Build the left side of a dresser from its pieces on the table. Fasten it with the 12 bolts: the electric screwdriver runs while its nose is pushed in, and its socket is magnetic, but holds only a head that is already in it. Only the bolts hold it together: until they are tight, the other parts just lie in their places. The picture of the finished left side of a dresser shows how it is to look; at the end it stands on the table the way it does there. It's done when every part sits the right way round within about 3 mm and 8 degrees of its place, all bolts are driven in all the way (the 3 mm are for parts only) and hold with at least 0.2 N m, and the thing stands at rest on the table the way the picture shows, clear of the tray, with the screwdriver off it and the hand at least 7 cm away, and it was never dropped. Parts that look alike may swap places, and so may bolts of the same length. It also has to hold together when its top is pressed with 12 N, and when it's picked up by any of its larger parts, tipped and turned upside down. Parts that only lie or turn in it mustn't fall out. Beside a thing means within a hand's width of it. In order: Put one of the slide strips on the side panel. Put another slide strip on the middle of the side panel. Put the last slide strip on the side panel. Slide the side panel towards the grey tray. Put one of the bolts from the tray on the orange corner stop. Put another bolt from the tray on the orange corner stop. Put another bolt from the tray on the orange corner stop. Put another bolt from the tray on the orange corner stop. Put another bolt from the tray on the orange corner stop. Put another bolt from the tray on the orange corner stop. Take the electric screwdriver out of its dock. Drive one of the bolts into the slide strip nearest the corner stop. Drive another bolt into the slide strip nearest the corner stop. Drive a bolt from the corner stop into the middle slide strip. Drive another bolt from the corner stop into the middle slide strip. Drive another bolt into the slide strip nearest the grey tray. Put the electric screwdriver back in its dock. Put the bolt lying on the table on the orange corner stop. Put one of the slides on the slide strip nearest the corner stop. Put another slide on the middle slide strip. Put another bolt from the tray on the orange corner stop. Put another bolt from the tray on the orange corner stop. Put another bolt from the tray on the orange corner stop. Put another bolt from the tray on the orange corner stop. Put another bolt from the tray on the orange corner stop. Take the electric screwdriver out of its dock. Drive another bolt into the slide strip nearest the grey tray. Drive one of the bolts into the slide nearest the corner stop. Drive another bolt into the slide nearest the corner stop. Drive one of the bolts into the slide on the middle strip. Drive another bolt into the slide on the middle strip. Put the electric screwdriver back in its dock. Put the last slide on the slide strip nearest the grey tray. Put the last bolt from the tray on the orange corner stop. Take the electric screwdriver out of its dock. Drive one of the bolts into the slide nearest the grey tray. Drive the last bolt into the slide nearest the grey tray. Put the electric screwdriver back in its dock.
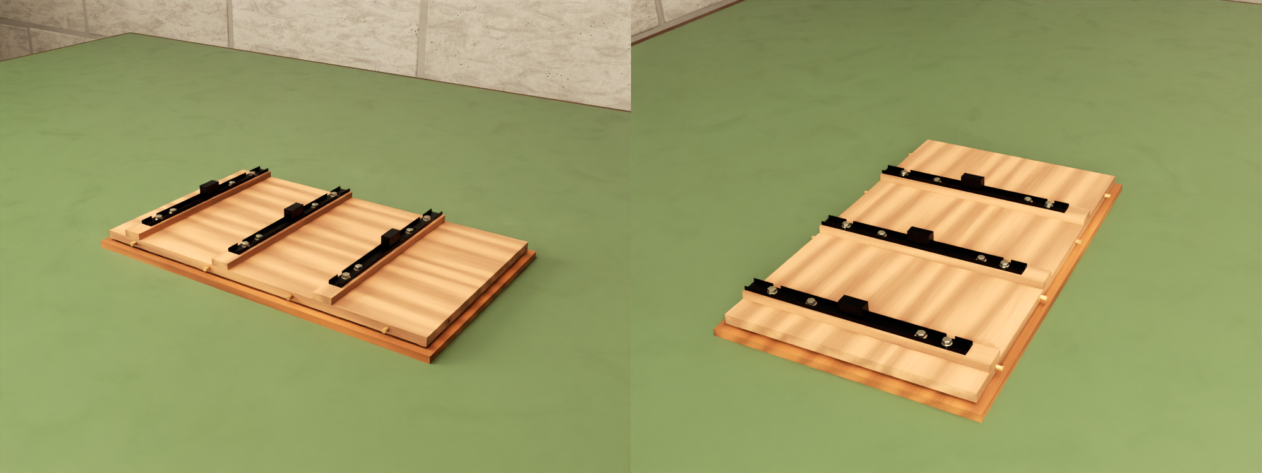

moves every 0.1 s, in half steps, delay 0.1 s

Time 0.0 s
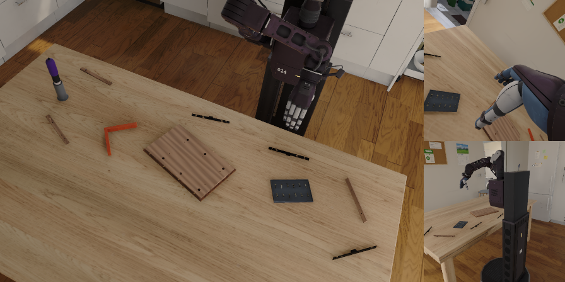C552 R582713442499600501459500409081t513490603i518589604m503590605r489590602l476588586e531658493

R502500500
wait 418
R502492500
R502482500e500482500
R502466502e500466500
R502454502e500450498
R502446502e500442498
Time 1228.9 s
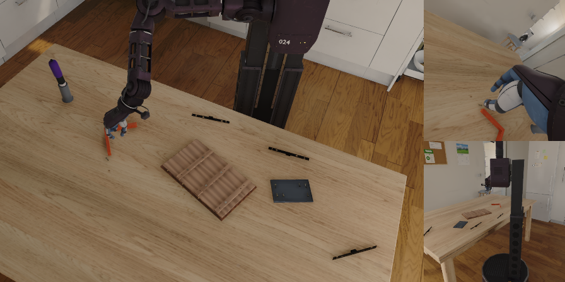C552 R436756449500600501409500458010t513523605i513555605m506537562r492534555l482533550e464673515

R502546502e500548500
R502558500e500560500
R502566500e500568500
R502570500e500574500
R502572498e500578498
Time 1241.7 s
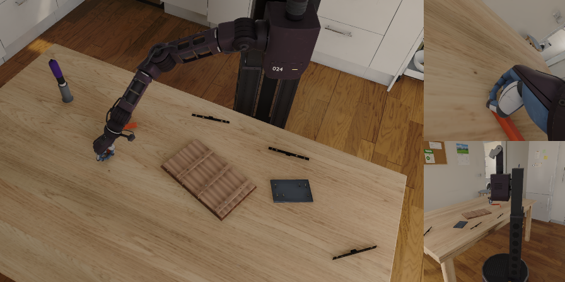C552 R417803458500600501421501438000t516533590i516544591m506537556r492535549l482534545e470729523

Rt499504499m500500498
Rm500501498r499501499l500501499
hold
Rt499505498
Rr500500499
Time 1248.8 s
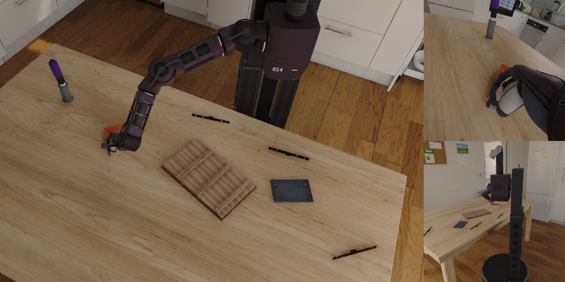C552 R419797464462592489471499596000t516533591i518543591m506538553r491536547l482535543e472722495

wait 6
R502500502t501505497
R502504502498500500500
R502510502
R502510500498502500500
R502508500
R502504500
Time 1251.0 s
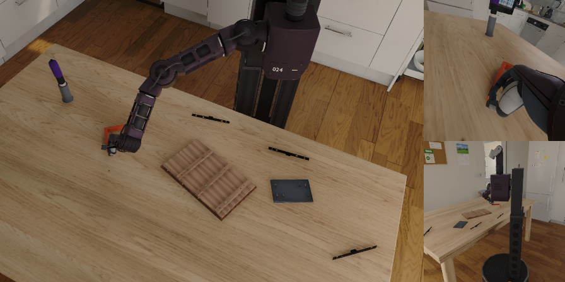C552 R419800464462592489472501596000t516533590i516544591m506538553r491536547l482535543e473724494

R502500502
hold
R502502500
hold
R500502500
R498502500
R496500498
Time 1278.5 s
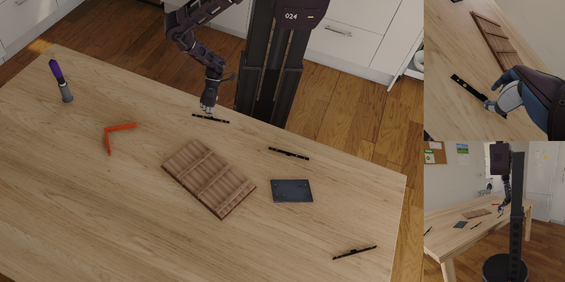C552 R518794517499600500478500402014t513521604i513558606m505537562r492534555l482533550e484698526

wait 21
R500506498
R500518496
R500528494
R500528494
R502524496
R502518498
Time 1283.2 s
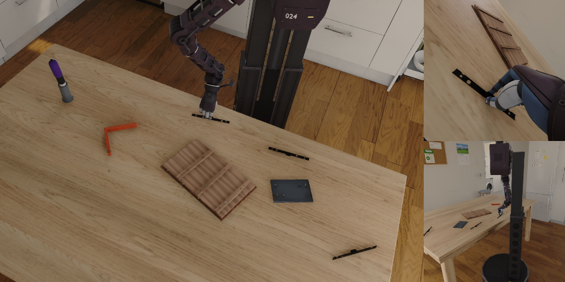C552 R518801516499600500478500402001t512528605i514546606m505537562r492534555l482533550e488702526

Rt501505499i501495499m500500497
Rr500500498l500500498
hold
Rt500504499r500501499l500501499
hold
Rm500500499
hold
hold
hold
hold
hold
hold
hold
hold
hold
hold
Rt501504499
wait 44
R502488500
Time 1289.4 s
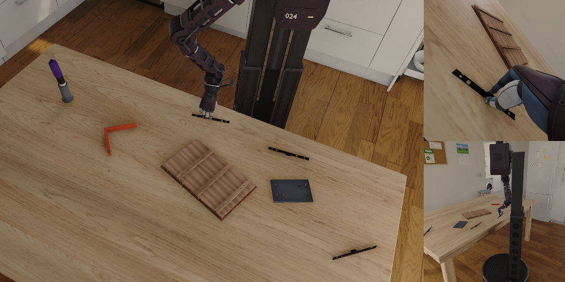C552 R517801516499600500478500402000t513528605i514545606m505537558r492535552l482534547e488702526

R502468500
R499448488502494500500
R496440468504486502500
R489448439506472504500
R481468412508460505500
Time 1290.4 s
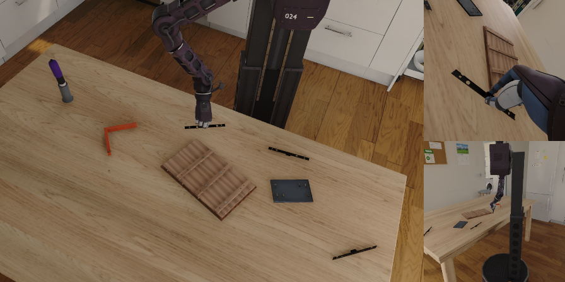C552 R511788491493600507521508403000t513528605i514545606m505537558r492535552l482534547e475684513

R478490392506450498500
R478490392502450496500
R480490392500452494500
R481494404499460492500
R480496422495468490500
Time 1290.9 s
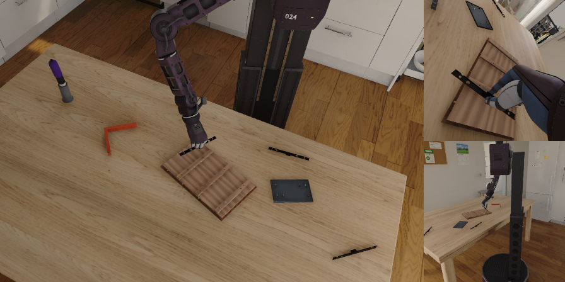C552 R505786464492599506559510420000t513528605i514545606m505537558r492535552l482534547e475681503

R482502444491478489500
R489520465491488491500
R497538482492496495500
R502542496
R504532498
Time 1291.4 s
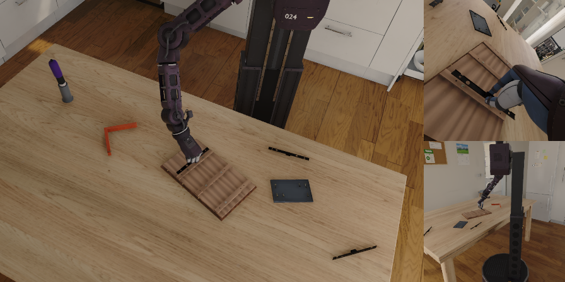C552 R501790452499600501573501431000t513528605i514545606m505537558r492535552l482534547e483694506

R504518500
hold
hold
hold
hold
hold
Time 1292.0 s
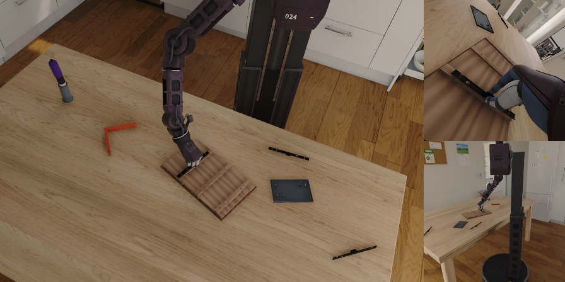C552 R501794451498600500572501431000t513528605i514545606m505537558r492535552l482534547e487698505

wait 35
R502498500500500498500
R502500502496500494500
R502500504495502492500
hold
hold
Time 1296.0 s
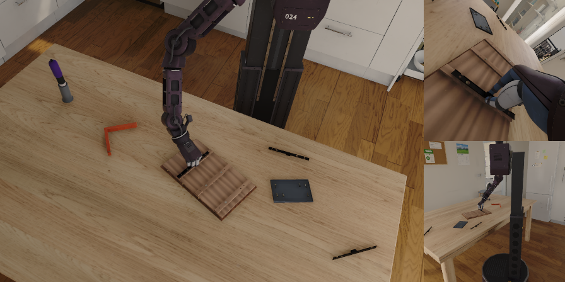C552 R501794451502600498572497431000t513528605i514545606m505537558r492535552l482534547e487699506

hold
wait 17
Rt500504499
hold
hold
hold
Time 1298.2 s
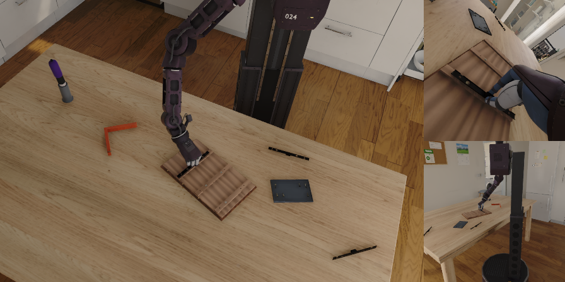C552 R501794452502600497572496430000t513528605i514545606m505537558r492535552l482534547e488700507

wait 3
R504498502
hold
hold
R502500500
hold
hold
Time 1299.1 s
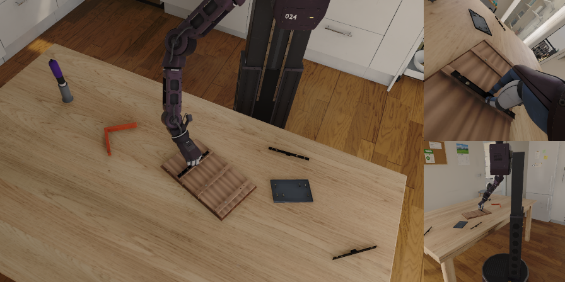C552 R502794452502600497572496430000t513528605i514545606m505537558r492535552l482534547e487700507

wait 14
Rt501504499
hold
hold
hold
hold
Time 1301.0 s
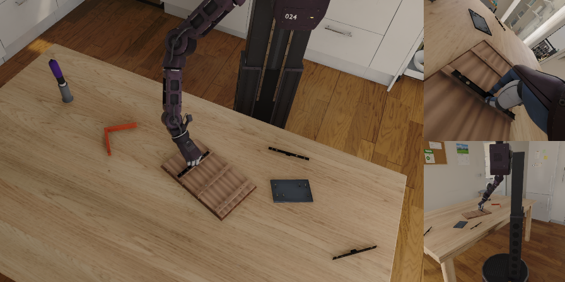C552 R502794452502600497572496430000t513528605i514545606m505537558r492535552l482534547e488700507

hold
hold
R502500500
R502502500
R502504500
R502504500
R502504500
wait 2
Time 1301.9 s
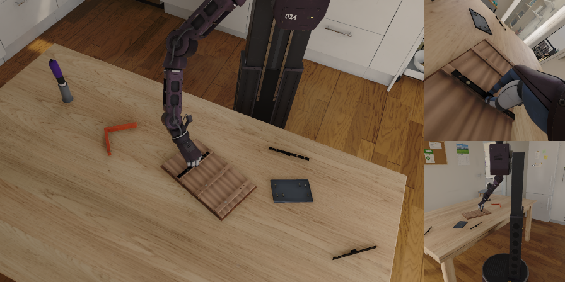C552 R502795452502600497572496430000t513528605i514545606m505537558r492535552l482534547e489701507

hold
hold
hold
hold
hold
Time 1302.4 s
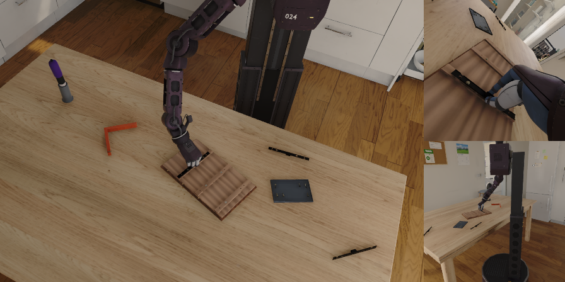C552 R502795452502600497572496430000t513528605i514545606m505537558r492535552l482534547e489701507

Rt500504499
hold
hold
hold
hold
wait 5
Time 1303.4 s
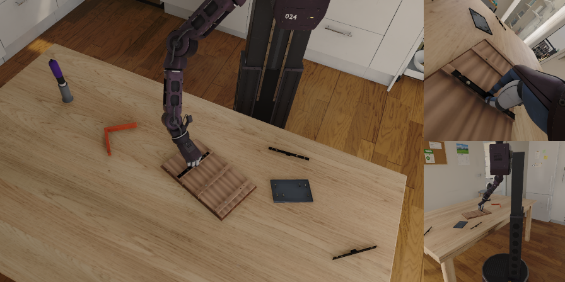C552 R502795452502600497572496430000t513528605i514545606m505537558r492535552l482534547e489701507

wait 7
Ri500496499
Rt500502499i500498499
Rt500499500i501500500
Rt500497500i500503500
Rt500496500i499506500
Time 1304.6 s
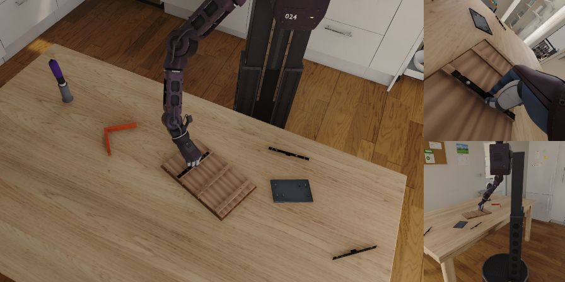C552 R502796452502600497572496430001t513527605i514544606m505537558r492535552l482534547e489701507

Rt500490500i498516500m500500501r500500501l500500501
Rt500492500i498520499m500500503r500500502
Rt500497500i499514499r500499502l500499502
Rt500501500i500503499r500499502
Ri500497500m500500502
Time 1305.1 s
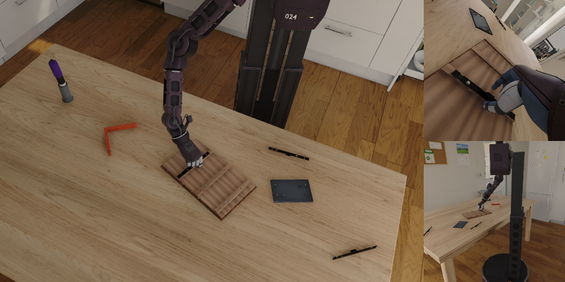C552 R502796452502600497572496430018t513519605i512562606m505537561r492534554l482533549e489701507

hold
Rt500501500i500498500
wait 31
R502496500
R502484500
R502470500
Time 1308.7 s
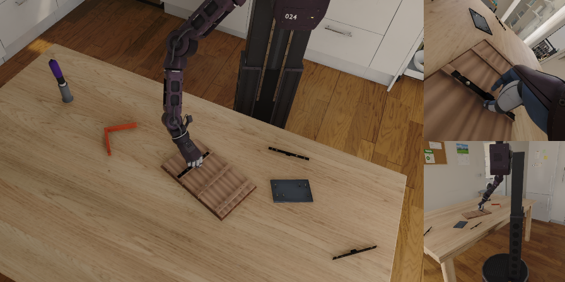C552 R502795452502600497572496430014t513521605i513558606m506537562r492534555l482533549e489701507

R502464502
R504466504
R504478502
hold
hold
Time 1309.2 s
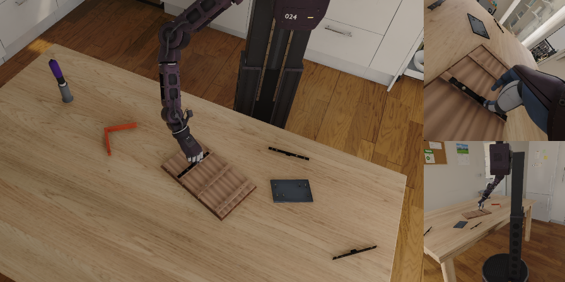C552 R502788452502600497572497430014t513521605i513558606m506537562r492534555l482533549e482694509

R500498500
hold
hold
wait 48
R504494500
R504482500
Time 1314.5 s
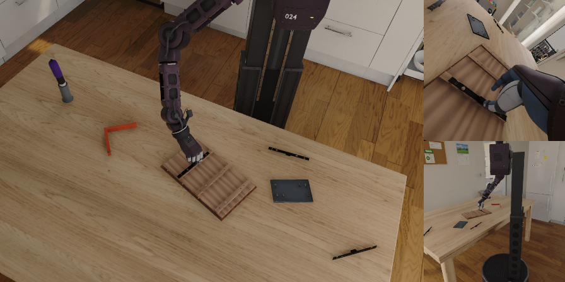C552 R502788452502600497572496430014t513521605i513558606m506537562r492534555l482533549e482694509

R502464500
R500444498
R500432498
R502428500
R504432502
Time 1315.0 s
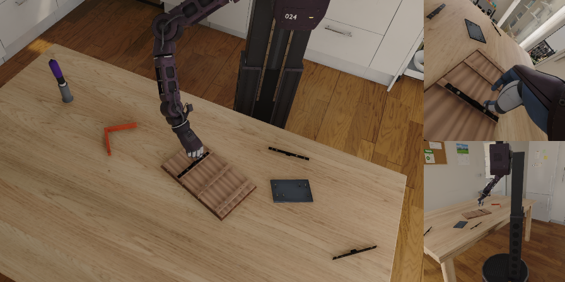C552 R502779452502600497572497430014t513521605i513558606m506537562r492534555l482533549e476686509

R504438502
R502448500
R500458500
R502470500
hold
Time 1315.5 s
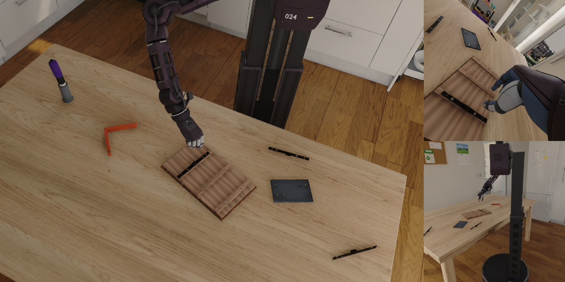C552 R502765452502600497572496430014t513521605i513558606m506537562r492534555l482533549e470673510

R502494498
hold
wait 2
R504498500
R504500500
R502512500
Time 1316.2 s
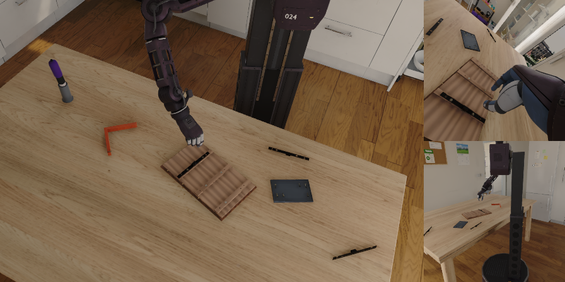C552 R502763452503600497572496430014t513521605i513558606m506537562r492534555l482533549e469671510

R502528500e502532504
R504544500e500550504
R502558500e496562504
R502562498e496566502
R502566500e496568502
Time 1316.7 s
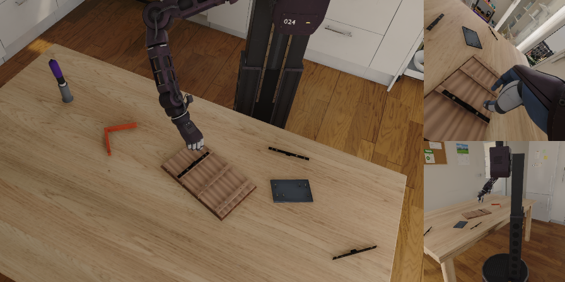C552 R502771452503600497572496430014t513521605i513558606m506537562r492534555l482533549e470680510

R504562500e494566502
R502554500e490558501
R502542500e490544499
R502524500e488528499
R502508500
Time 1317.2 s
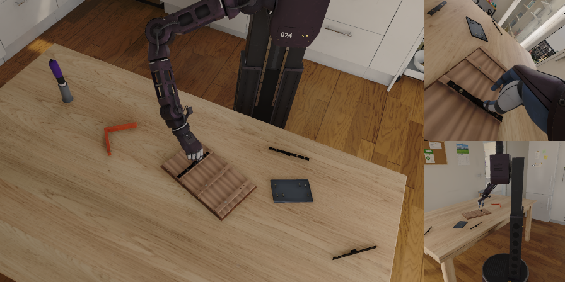C552 R502785452503600497572496430014t513521605i513558606m506537562r492534555l482533549e471694510

hold
hold
hold
hold
hold
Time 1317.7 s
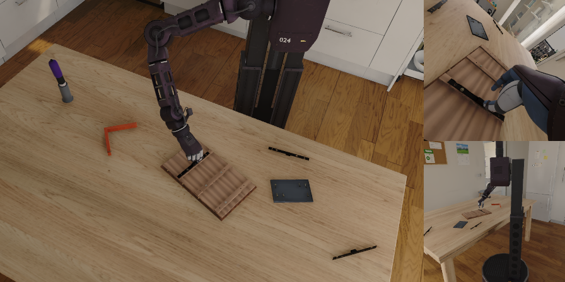C552 R502786452502600497572496430014t513521605i513558606m506537562r492534555l482533549e470695510

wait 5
R508500501498498500500t500496500i500503500
R526498506494492500500
R549498514488486499500
R574500524480478500500
R590502529476474500500
R602502530472474500500
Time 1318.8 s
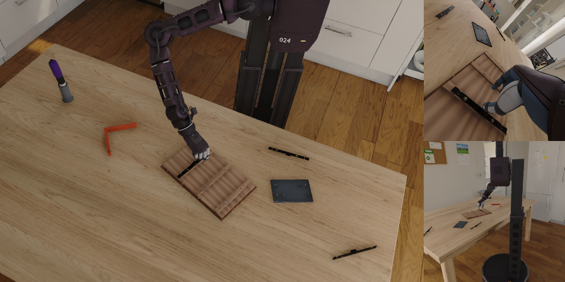C552 R510786454503599490577491437019t513517605i513561606m506537562r492534555l482533549e470696512

R606500528468476500500
R610498530466480499500
R612498533466484499500
R614500531466488499500
R612502531466492501500e531560508
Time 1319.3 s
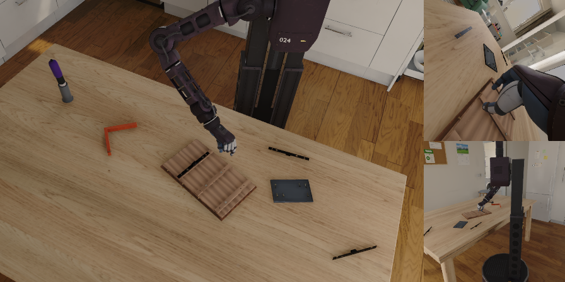C552 R532787460506595468587479455019t513517605i513561606m506537562r492534555l482533549e473705515

R614502533468496504500
R612500535469500506500
R614502533471502510500
R614502531473502514500
R614502529476504520500e582576504
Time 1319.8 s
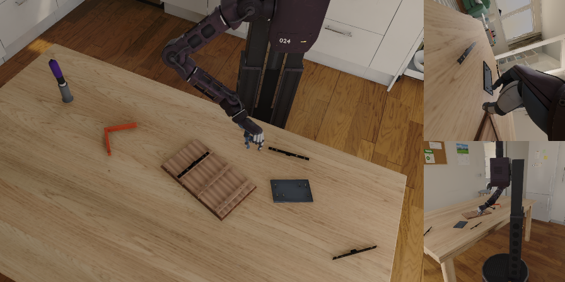C552 R561787468505581442590471466019t513517605i513561606m506537562r492534555l482533549e484721517

R610500526480504525500
R608502526484502531500
R604504526485500533500
R597504523489498535500
R579510518491498533500e592538499
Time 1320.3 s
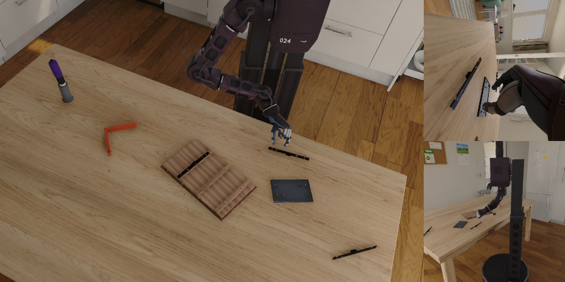C552 R587787474487570429594485468019t513517605i513561606m506537562r492534555l482533549e507739519

R551528512494498524500
R526542506497498512500
R508544503
R502534502
R500520500
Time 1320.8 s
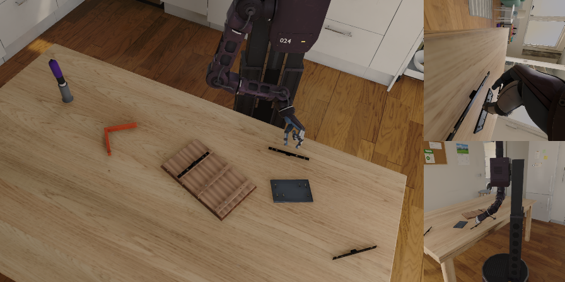C552 R598794476477563426595500470019t513517605i513561606m506537562r492534555l482533549e522744519

hold
hold
hold
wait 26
R502504500
R500514500
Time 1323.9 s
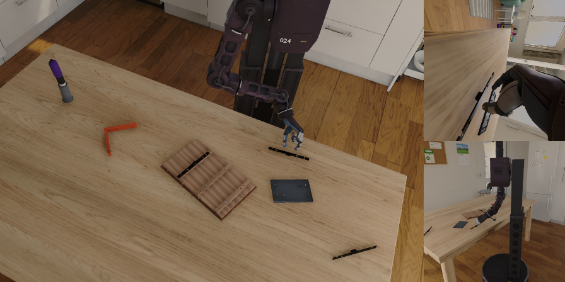C552 R598796476477564426595500470019t513517605i513561606m506537562r492534555l482533549e522744519

R500524502502500500500
R500524500
R500520498
R500516498
R500512498
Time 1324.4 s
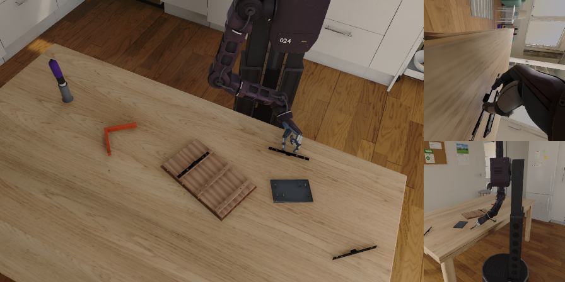C552 R597801477477564427595500470019t513517605i513561606m506537562r492534555l482533549e523745519

R500506496
R499502492
R497498490
R497494490
R497494488
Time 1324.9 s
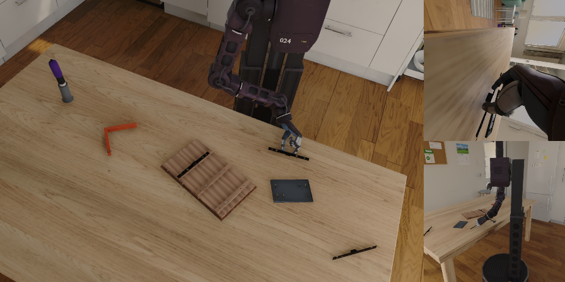C552 R597801475477564427595500470019t513517605i513561606m506537562r492534555l482533549e523745519

R499496488
hold
R500500496
hold
hold
hold
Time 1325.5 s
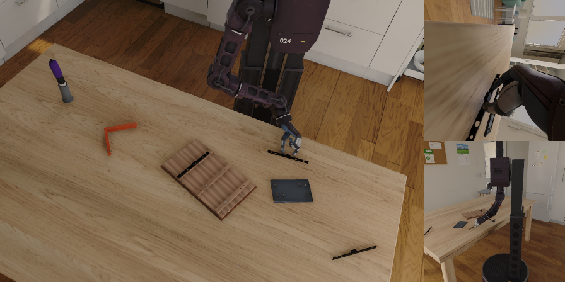C552 R596801473477564427595500470019t513517605i513561606m506537562r492534555l482533549e522744518

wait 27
R500502496
R499504490
R499506488
R501508490
hold
hold
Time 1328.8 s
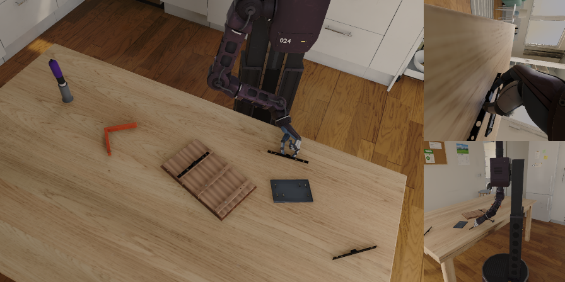C552 R596802472477564427595500470019t513517605i513561606m506537562r492534555l482533549e523744517

hold
hold
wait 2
Rt500505500i500495500
Rt500507500i500494500
Ri500494500
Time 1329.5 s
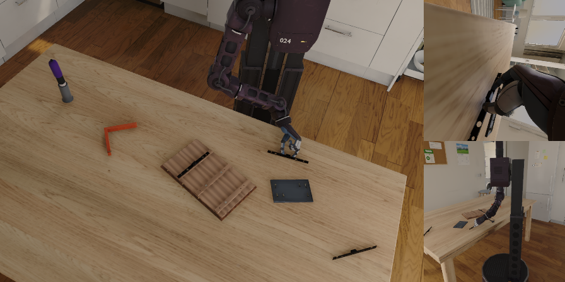C552 R596802472477564427595500470019t513518605i513560606m506537562r492534555l482533549e523744517

Rt500506500i500493500
Rt500505500i501493500
Rt500505500i501493500
Rt500502499i501496499
Rt500504498i500494498m500500498r500500499l500500499
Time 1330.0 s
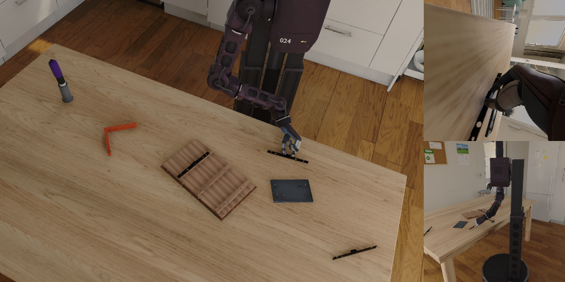C552 R596802472477564427595500470007t513525605i513553606m506537562r492534555l482533549e523744517

Rt500505498m500500497r500500498
Rt500504499i500497499m500500498
R502488500t500502500i500499500m500500501r500500501
R502476498t500499500i500501500l500500501
R502470498t500497500i500503500
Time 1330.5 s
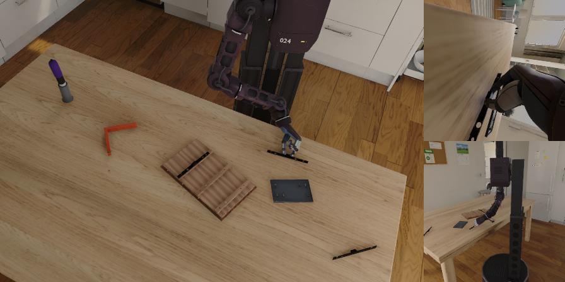C552 R596802472477564427595500470007t513524605i513552606m506537560r492534554l482533549e522744517

R502472500t500495500i500505500m500500501e491496491
R502482500t500489500i500513499
Rt500493500i500510500
Rt500496500i500506500
hold
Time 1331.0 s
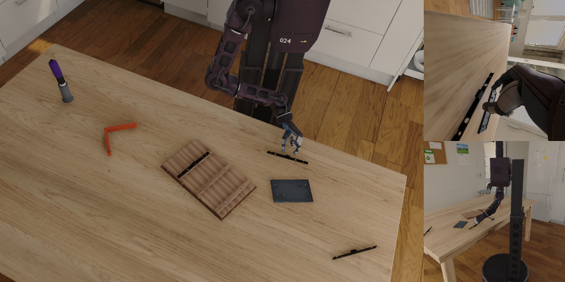C552 R596796472477564427595500470021t513516605i513562606m506537562r492534555l482533550e521744516

Rt500501500i500499500
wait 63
R500504498
R498512496500500502500
R498522494
R498524494
R500522496
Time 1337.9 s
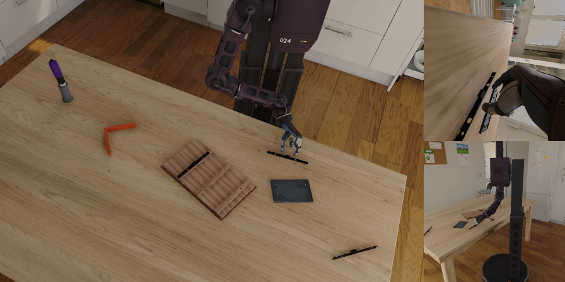C552 R595798471477564427595500470021t513516605i513563606m506537562r492534555l482533550e521744516

R500518498
R502514498
hold
hold
hold
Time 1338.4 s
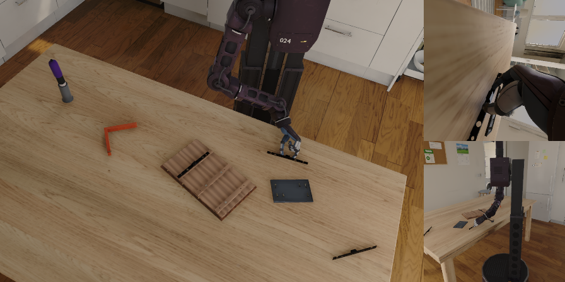C552 R595802470476564427595501470021t513516605i513563606m506537562r492534555l482533550e523744516

hold
hold
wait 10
Rt500502500i500497500
Rt500506500i500493500
hold
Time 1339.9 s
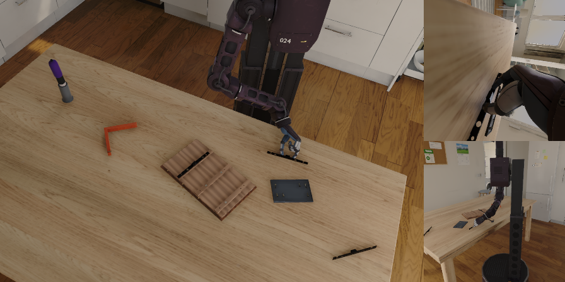C552 R595802470476564427595501470021t513516605i513562606m506537562r492534555l482533550e523744516

Rt500505500i500493500
Rt500505500i500493500
Rt499505500i500493500
Rt500505500i501493500
Rt500501499i501496499
